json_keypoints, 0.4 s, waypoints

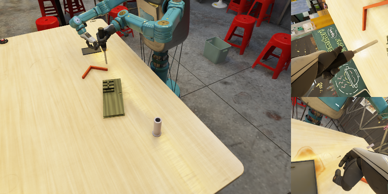R 539 -118 58, 0 0 -100, -50 87 -1, 3, tips 18 34 106, 18 60 108, 7 44 74. L 580 241 277, 58 70 -42, -76 65 5, 0, tips 67 -96 78, 21 -31 72, 5 -29 60. Base. Camera 839 1181 833, -36 -61 -71, -87 50 1
{"right": {"points": [538.6, -117.5, 178.5, 544.8, -128.0, 58.5, 533.4, -108.0, 58.4], "thumb": [17.8, 34.0, 106.4], "index": [18.0, 60.5, 107.6], "middle": [6.6, 43.7, 74.4]}, "left": {"points": [511.4, 156.4, 327.4, 572.9, 247.3, 277.7, 588.1, 234.3, 276.8], "thumb": [66.9, -95.5, 78.2], "index": [21.3, -31.5, 71.6], "middle": [5.3, -29.2, 60.2]}, "base": [0.0, 0.0, 0.000]}

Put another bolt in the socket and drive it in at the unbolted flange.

{"right": {"points": [530.3, -133.4, 177.4, 535.7, -142.5, 57.3, 522.6, -123.2, 57.5], "thumb": [17.9, 34.1, 107.0], "index": [17.9, 60.5, 107.6], "middle": [6.5, 43.7, 74.6]}, "left": {"points": [511.2, 156.4, 328.7, 572.5, 247.0, 278.4, 587.7, 234.1, 277.5], "thumb": [64.7, -95.6, 79.9], "index": [21.1, -31.4, 64.8], "middle": [5.3, -34.9, 57.4]}, "base": [0.1, 0.0, 0.000]}
